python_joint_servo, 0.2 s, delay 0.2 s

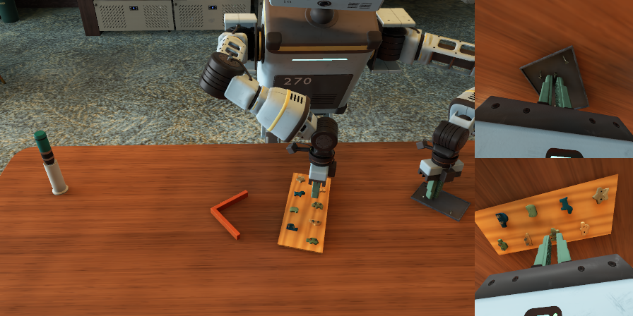R joints 131 13 -117 96 -80 65 2, 485 -34 64, 0 0 -100, -97 26 0, 12. L joints 117 66 -109 115 -105 69 -117, 453 340 16, 9 1 -100, -18 98 0, 8. Torso joints 373. Base. Camera 1353 -278 893, -78 1 -63, 2 100 0
right.servo_j([2.291, 0.232, -2.046, 1.671, -1.393, 1.132, 0.043])
right.gripper.move(0.012)
left.servo_j([2.046, 1.152, -1.909, 2.015, -1.836, 1.198, -2.036])
left.gripper.move(0.008)
torso.move(0.373)
base.move(0.000, 0.000, 0.000)

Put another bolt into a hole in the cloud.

right.servo_j([2.291, 0.231, -2.046, 1.670, -1.393, 1.132, 0.042])
left.servo_j([2.043, 1.150, -1.910, 2.013, -1.838, 1.196, -2.034])
left.gripper.move(0.005)
